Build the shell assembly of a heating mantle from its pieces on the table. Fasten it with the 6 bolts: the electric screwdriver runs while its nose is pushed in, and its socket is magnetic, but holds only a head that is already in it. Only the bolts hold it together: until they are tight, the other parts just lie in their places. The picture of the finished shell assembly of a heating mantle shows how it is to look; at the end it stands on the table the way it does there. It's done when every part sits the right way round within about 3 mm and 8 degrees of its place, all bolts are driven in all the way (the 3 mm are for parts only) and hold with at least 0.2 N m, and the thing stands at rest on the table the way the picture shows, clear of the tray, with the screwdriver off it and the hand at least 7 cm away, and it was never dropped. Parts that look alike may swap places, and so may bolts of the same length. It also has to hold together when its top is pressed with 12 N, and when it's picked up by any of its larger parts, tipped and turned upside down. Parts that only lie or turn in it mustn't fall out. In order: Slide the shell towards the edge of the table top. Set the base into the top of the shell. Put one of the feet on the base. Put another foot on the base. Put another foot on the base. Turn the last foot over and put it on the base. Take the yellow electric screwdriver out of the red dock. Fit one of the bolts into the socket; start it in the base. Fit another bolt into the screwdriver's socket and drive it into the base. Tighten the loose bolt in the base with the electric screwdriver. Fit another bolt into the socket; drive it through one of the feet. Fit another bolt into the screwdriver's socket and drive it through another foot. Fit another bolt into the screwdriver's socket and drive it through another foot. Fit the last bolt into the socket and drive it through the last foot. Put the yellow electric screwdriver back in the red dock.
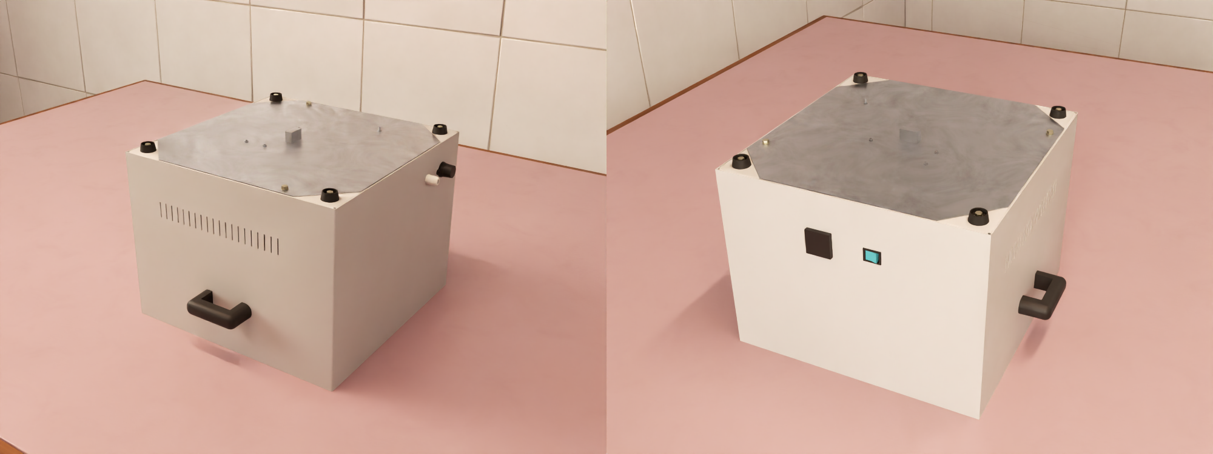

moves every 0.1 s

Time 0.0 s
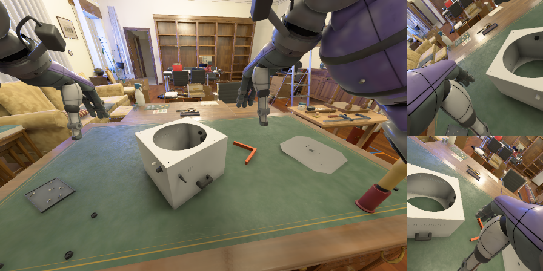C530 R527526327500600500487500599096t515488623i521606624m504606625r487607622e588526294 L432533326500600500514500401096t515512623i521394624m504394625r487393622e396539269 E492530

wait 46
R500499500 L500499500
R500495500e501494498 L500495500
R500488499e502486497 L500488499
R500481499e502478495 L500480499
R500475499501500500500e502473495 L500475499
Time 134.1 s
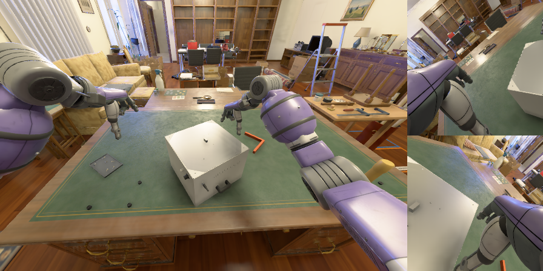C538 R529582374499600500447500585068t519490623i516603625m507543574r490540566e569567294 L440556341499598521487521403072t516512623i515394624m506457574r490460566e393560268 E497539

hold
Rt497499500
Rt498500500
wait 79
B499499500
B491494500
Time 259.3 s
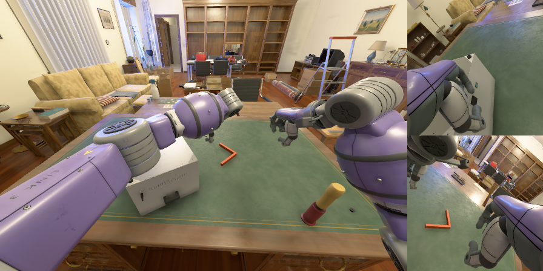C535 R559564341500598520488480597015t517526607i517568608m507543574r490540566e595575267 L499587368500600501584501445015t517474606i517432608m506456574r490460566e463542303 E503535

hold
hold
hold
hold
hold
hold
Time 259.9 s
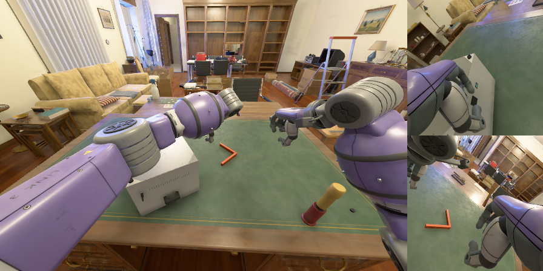C535 R559564341500598520488480597015t517526607i517568608m507543574r490540566e595575267 L499587368500600501584501445015t517474606i517432608m506456574r490460566e463542304 E503535

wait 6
E497501
E481502
E453504
E420506
E388508
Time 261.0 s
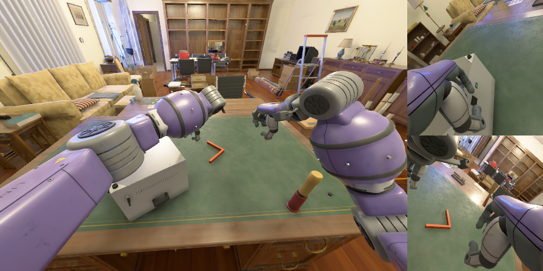C536 R541563349497598520473480594015t517526607i517568608m507543574r490540566e588574281 L478587366500600500591501459015t517474606i517432608m506456574r490460566e452542297 E494536

E366510
E357511
E361511
E377510
E405508
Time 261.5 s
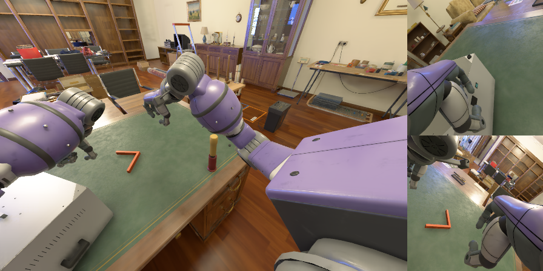C539 R452562348485598514418480554015t517526607i517568608m507543574r490540566e532573328 L393586320499600500596501529015t517474606i517432608m506456574r490460566e419541251 E453539

E441505
hold
hold
hold
hold
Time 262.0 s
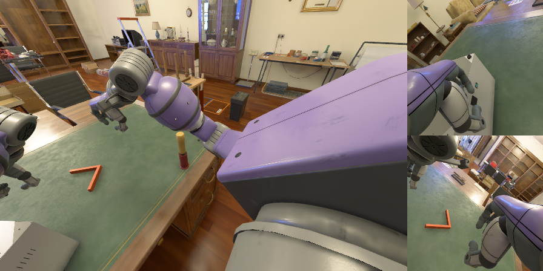C540 R429562336482598510409480536015t517526607i517568608m507543574r490540566e512573333 L377585297499600500588501548015t517474606i517432608m506456574r490460566e417541235 E441540

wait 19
R502497502 L500498499500501500500
R506488508 L500494496500502500500
R513486516499501499500 L499490492500505501500
R521499525498502498500 L499488487500508502500
R528514532498503497500 L499488483501511502500
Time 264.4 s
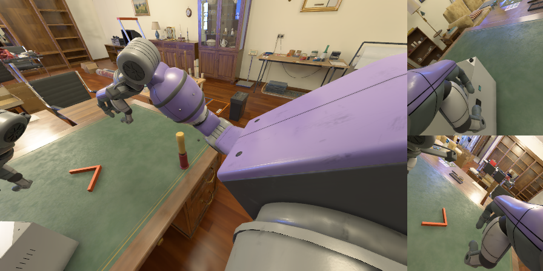C540 R435559343484598509409482537015t517526607i517568608m507543574r490540566e515571335 L377582293498600500591502541015t517474606i517432608m506456574r490460566e412540229 E441540

R530522534498503497500 L499488482501513502500
R531524534498503497500 L498488481500515502500
R530524533499503498500 L499488481500515502500
R530524533499502498500 L499489481500514502500
R529525533498502497500 L499490481500514502500
